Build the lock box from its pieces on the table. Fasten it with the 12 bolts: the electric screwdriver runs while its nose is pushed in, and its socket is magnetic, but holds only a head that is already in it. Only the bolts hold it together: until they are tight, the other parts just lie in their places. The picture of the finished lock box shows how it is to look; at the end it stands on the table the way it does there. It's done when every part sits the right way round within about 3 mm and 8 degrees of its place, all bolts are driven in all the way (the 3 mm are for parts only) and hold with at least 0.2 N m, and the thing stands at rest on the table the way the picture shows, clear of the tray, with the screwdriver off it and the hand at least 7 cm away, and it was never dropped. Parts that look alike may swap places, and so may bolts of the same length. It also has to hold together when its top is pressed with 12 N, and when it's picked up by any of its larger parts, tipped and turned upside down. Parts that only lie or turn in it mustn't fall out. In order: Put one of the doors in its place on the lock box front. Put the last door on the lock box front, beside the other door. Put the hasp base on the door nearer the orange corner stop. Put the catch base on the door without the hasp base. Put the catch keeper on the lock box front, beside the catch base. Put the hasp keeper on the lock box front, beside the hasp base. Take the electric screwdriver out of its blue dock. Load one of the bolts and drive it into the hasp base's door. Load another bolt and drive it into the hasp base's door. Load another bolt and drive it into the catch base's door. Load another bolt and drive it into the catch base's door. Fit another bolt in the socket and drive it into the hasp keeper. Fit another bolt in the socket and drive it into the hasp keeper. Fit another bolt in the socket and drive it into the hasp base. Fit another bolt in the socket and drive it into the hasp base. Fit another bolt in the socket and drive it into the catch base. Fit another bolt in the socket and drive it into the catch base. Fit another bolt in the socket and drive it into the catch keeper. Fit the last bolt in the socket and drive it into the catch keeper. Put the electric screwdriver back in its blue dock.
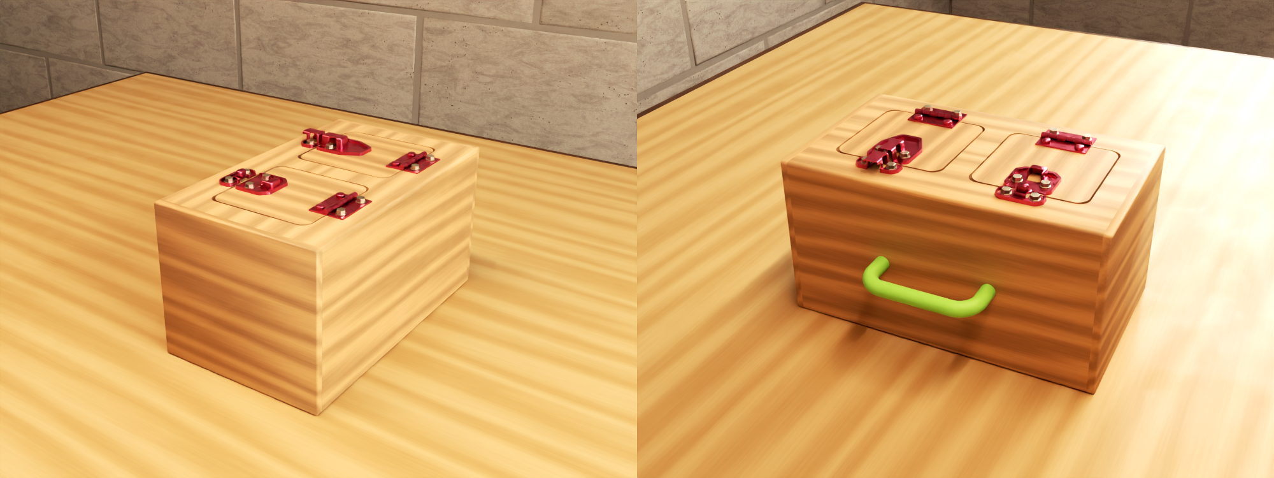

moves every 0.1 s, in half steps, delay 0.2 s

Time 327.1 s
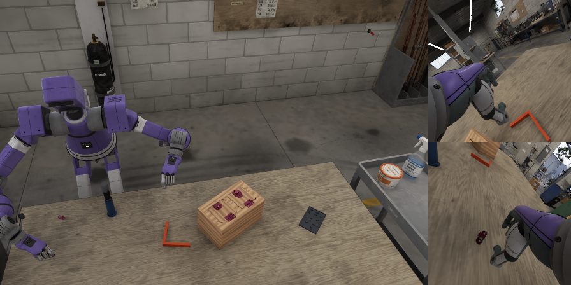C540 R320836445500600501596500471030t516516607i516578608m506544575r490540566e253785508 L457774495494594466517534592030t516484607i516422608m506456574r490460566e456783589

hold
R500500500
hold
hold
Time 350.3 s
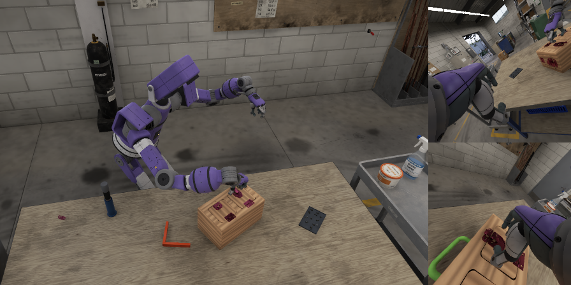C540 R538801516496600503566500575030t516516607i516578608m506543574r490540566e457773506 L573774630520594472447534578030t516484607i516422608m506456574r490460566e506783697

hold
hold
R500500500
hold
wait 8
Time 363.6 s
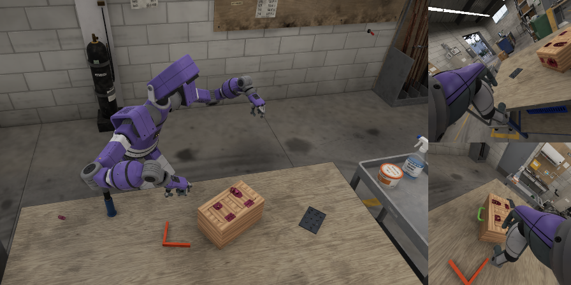C540 R469774483500600501595500530030t516516607i516578608m506543574r490540566e382754491 L574773631520594472447534577030t516484607i516422608m506456574r490460566e506783697

R425474467498518501500
R413470461498518501500
R411472460501520502500
R413474459501520502500e476512515
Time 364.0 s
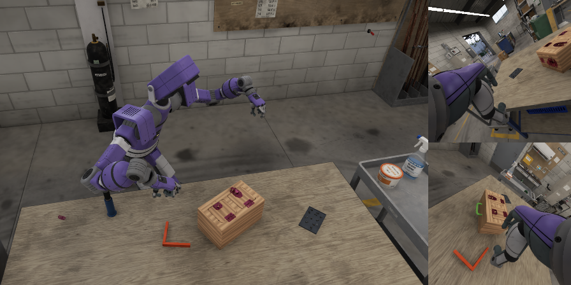C540 R454770476501600500598499519030t516516607i516578608m506543574r490540566e379767495 L573774630520594472447534578030t516484607i516422608m506456574r490460566e507783697

R414478463499518503500e464494517
R420480466499516503500e464486517
R434482471499514503500e469486514
R450488479499512503500
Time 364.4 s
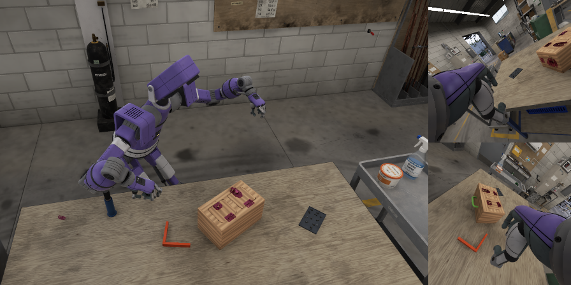C540 R435764469501600500600499505030t516516607i516578608m506543574r490540566e373768498 L573773630520594472447534577030t516484607i516422608m506456574r490460566e506783697

R469494486499508503500e485494507
R483498492
hold
hold
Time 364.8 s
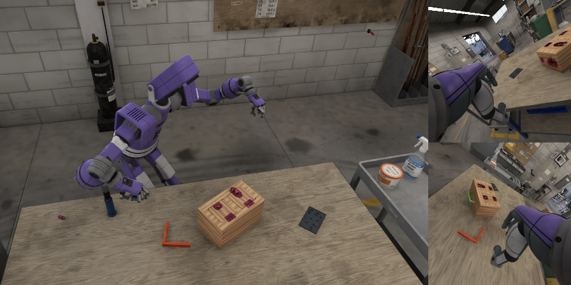C540 R428763465500600500600500499030t516516607i516578608m506543574r490540566e370766500 L573774630520594472447534578030t516484607i516422608m506456574r490460566e506783697

R500500500
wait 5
B497499495
B491496484
B484493469
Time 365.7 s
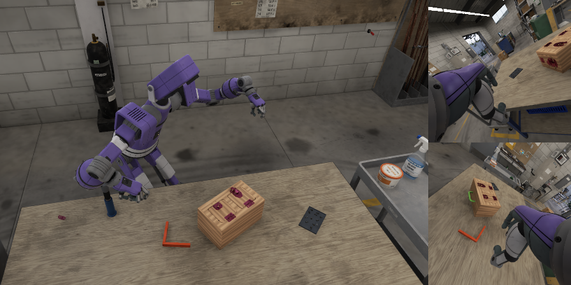C540 R427763465499600500600501499030t516516607i516578608m506543574r490540566e369766500 L573774630520594472447534578030t516484607i516422608m506456574r490460566e506783696

B476490455
B469487444
B464485436
B462485431
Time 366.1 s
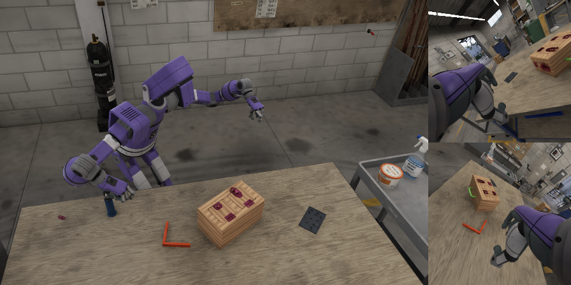C540 R403763466499600500599501489030t516516607i516578608m506543574r490540566e345766509 L566774615516594470455534583030t516484607i516422608m506456574r490460566e506783686

B461485428
B461485427
B464486433
B467487439
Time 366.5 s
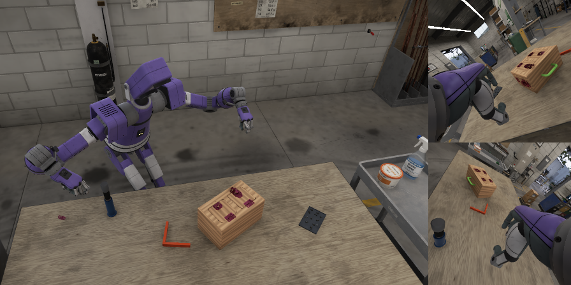C540 R355763477499600500595501468030t516516607i516578608m506543574r490540566e307766532 L545774588510594468474534590030t516484607i516422608m506456574r490460566e502783670

B473489450
B479492461
B487495476
B495498489
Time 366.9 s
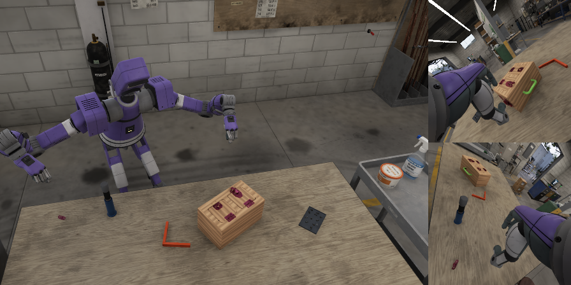C540 R318763493500600500588500452030t516516607i516578608m506543574r490540566e283766553 L525773570505594466490534593030t516484607i516422608m506456574r490460566e497783659

hold
hold
hold
hold
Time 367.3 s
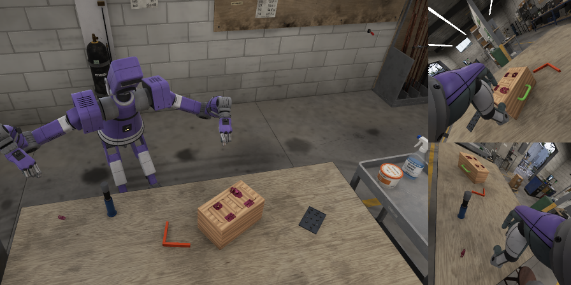C540 R313763497499600500586501450030t516516607i516578608m506543574r490540566e280766555 L522774567503594466493534594030t516484607i516422608m506456574r490460566e496783658

hold
hold
hold
hold
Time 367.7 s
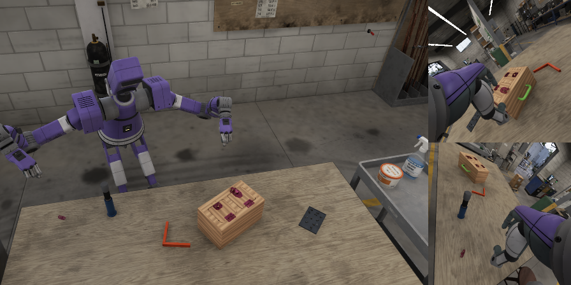C540 R313763497499600500586501450030t516516607i516578608m506543574r490540566e280766555 L522774567503594466492534594030t516484607i516422608m506456574r490460566e496783658

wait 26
Ri500501500
Rt501498504i499504506
Rt502491513i498513515
Rt499481516i499522515
Rt499476512i501519510
Rt498481504
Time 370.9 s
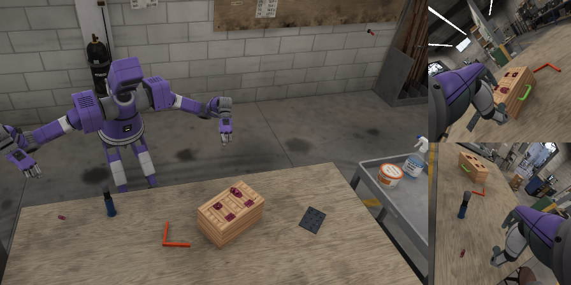C540 R313763497499600500586501450040t517510616i514588619m506543574r490540566e280766555 L521774567503594466493534594030t516484607i516422608m506456574r490460566e496783658

Rt500491500i501505500
Rt500496499
hold
hold
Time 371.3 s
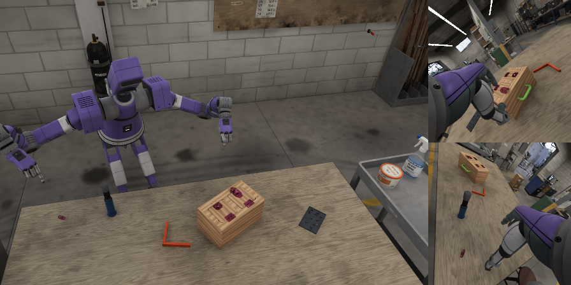C540 R313763497499600500586501450071t515487623i515604624m506543574r490540566e280766555 L521774567503594466493534594030t516484607i516422608m506456574r490460566e496783658

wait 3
R500506500t500511501i500495501
R500514500500498500500t500516501i500489501
R502532499t500516501i500488501e495510518
R503552496500496500500t500513500i500492499
R501572497500494500500t499513500i499491499
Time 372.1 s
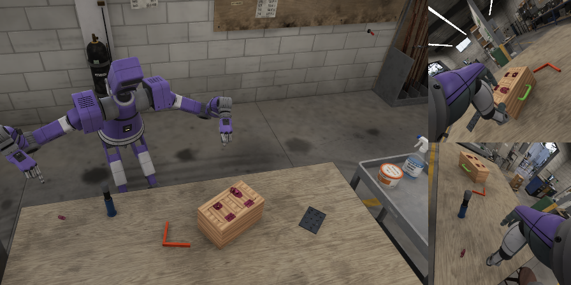C540 R313766497499600500587501450051t516502624i515593626m506543574r490540566e280768557 L522774567503594466493534594030t516484607i516422608m506456574r490460566e496783658

R503586496500492500500t499513500i499489500
R503598496500492500500t500512500i500487500e504542533
R503604496499492498500t500510500i500488500
R503602496499492498500t500509500i500488500
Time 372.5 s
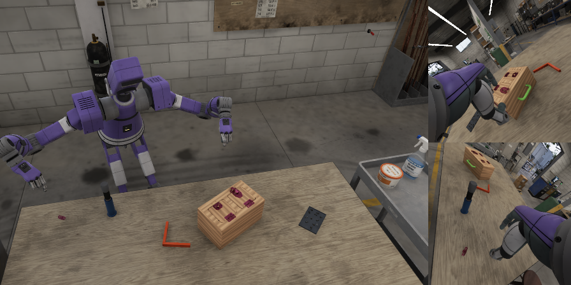C540 R314784496499600501589501455031t515516624i515581625m506543574r490540566e280776563 L522774567503594466493534594030t516484607i516422608m506456574r490460566e496783658

R505600496500492500500t500508500i500488500
R505604496498492501500t500508500i500488500
R504602498498492501500t500506500i500494500
R504598498500492500500t501510498i502489497m500500499r500500499
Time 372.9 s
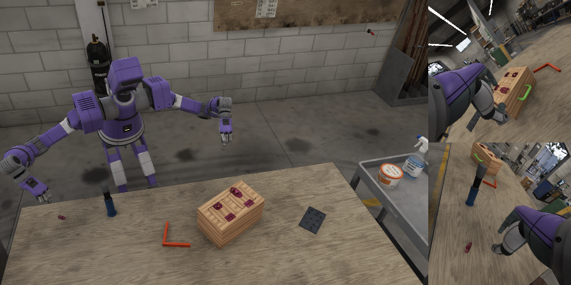C540 R314807495500600500592501461013t515527624i515567626m506543574r490540566e283784569 L522774567503594466493534594030t516484607i516422608m506456574r490460566e496783658

R503598496500492500500t503525491i505474490m500500497r500500497
R503592496499492498500t505537482i508463480
R503578496498492501500t505534481i505468480m500500497r500500497
R504558498498496501500t505528484i502475484m500500497r500500497
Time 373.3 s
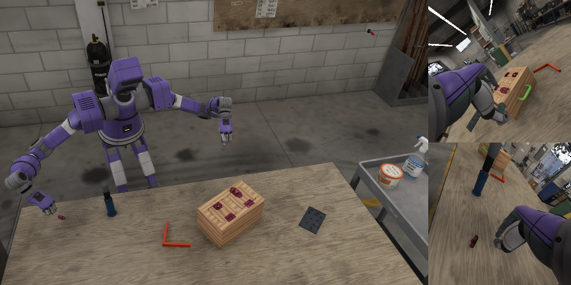C540 R315828494500600501594500467000t515542621i521549621m506543572r490540563e286790571 L521774567503594466493534594030t516484607i516422608m506456574r490460566e496783658

R502540499500498500500t507524487i504478486m500500497
R502520499500498500500t508520491i503483491m500500497r500500497
R500510500t505489505i497513505m500499504r500500505
R500502500m500499504
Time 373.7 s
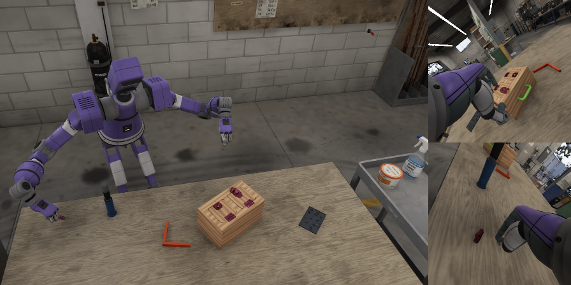C540 R316837494500600500595500469000t510544620i518548621m506544568r490540560e288792571 L521774567503594466493534594030t516484607i516422608m506456574r490460566e496783658

hold
Rm500500502
Rm500501502
Ri500501500
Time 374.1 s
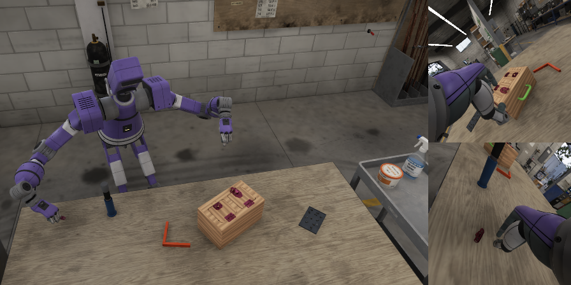C540 R316838494500600500595500470003t515533625i516560625m506543573r490540566e288792571 L521774567503594466493534594030t516484607i516422608m506456574r490460566e496783658

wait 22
R502500508
R504500518
R508502532
R512502545
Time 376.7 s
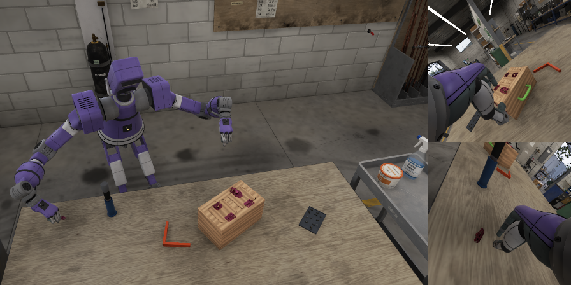C540 R316838495500600500595500469004t515533625i516560625m506544574r490540566e288793572 L521774567503594466493534594030t516484607i516422608m506456574r490460566e496783658

R514506549
R513512547
R510516535
R507518523
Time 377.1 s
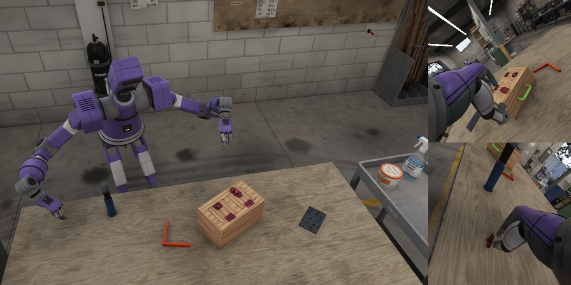C540 R318839504500600500595500469004t515533625i516560625m506544574r490540566e287795582 L521774567503594466493534594030t516484607i516422608m506456574r490460566e496783658

R503518512
R501516502
R500512500
R500508500
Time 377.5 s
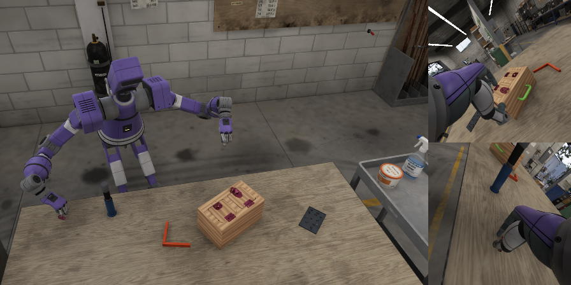C540 R320842509500600500595500469004t515533625i516560625m506544574r490540566e288796585 L521774567503594466493534594030t516484607i516422608m506456574r490460566e496783658

hold
hold
hold
hold
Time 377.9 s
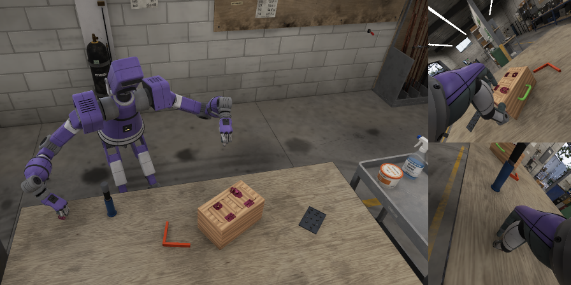C540 R320844509500600500595500469004t515533625i516560625m506544574r490540566e289797585 L521774567503594466493534594030t516484607i516422608m506456574r490460566e496783658

hold
hold
R500502500
hold
R500502500
hold
R500502500
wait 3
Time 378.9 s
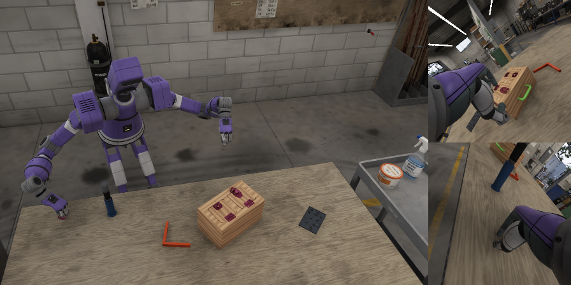C540 R320844509500600500595500469004t515533625i516560625m506544574r490540566e289797585 L521774567503594466493534594030t516484607i516422608m506456574r490460566e496783658

hold
Rt500501500
Re492492502
hold
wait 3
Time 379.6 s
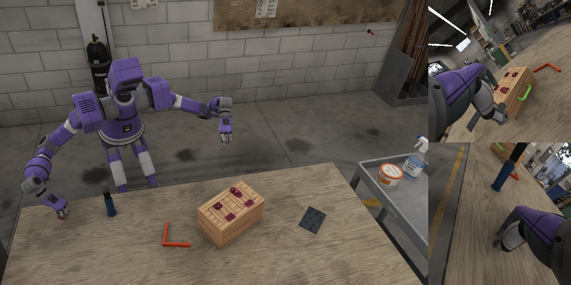C540 R320844509500600500595500469003t515534624i516560625m506544574r490540566e288796585 L521774567503594466493534594030t516484607i516422608m506456574r490460566e496783658

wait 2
Rt501500499
hold
R499502498
R498500496
R497500495t500500501
R498500490
R497498488
R497496488
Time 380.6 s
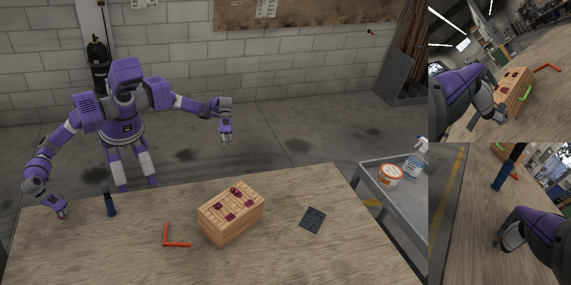C540 R319844508500600500595500469003t516533624i516560625m506544574r490540566e288796584 L521774567503594466493534594030t516484607i516422608m506456574r490460566e496783658

R495494489
R495492489
R497492488
R497494488
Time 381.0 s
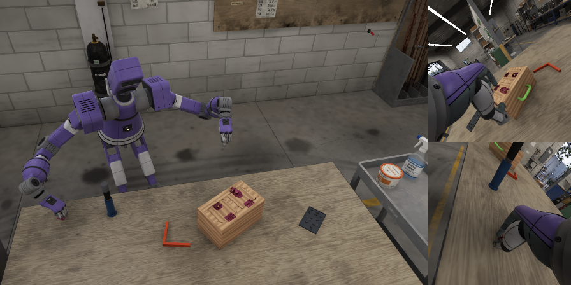C540 R318843505500600500595500469003t516534625i516560625m506544574r490540566e287795582 L521774567503594466493534594030t516484607i516422608m506456574r490460566e496783658

R497496488
R496498486
R496498486
R496500486
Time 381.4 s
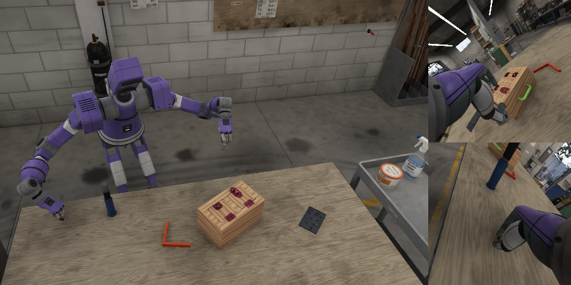C540 R318842503500600500595500469003t516534625i516560625m506544574r490540566e287794579 L521774567503594466493534594030t516484607i516422608m506456574r490460566e496783658

R496500486
R498500490
R499500494
R498500496
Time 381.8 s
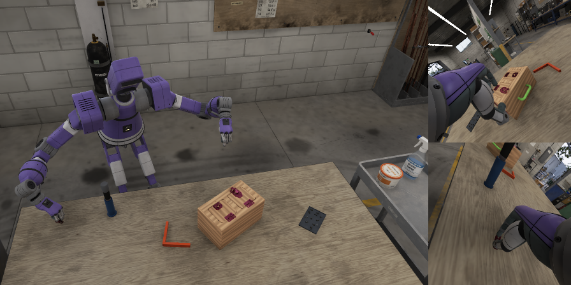C540 R317842500500600500595500469003t516534625i516560625m506544574r490540566e287794576 L521774567503594466493534594030t516484607i516422608m506456574r490460566e496783658

hold
R500500500
hold
hold
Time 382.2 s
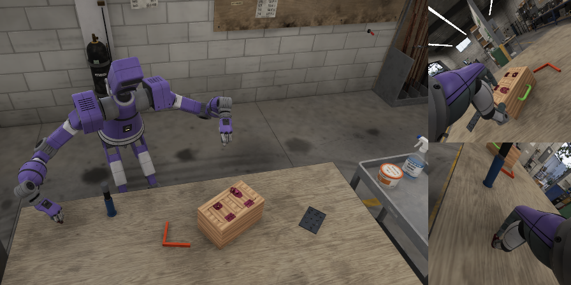C540 R317842499500600500595500469003t516534625i516560625m506544574r490540566e287794576 L521774567503594466493534594030t516484607i516422608m506456574r490460566e496783658

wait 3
R500496500
R500490500
R499484498
R498480496
R497480488
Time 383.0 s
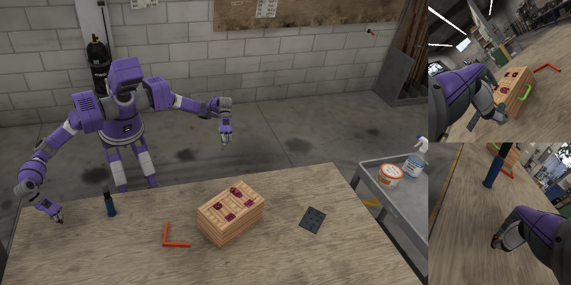C540 R316840499500600500595500469003t516534625i516560625m506544574r490540566e287793576 L521774567503594466493534594030t516484607i516422608m506456574r490460566e496783658

R493484481
R492490477
R491496476
R492504477
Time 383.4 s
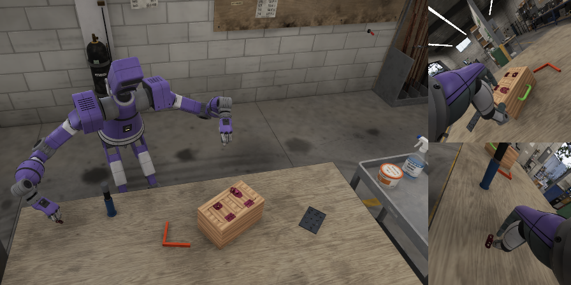C540 R315837496500600500595500469003t516534625i516560625m506544574r490540566e286791572 L521774567503594466493534594030t516484607i516422608m506456574r490460566e496783658

R494506483498500501500
R496504491
hold
R500500500
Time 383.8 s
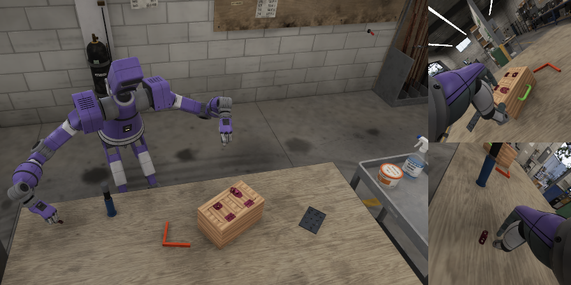C540 R314837492500600500595500470003t516534625i516560625m506544574r490540566e287791569 L521774567503594466493534594030t516484607i516422608m506456574r490460566e496783658

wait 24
Rt499495501i499507502
Rt499481502i498521503
Rt499466501i499536500
Rt500461498i500537497
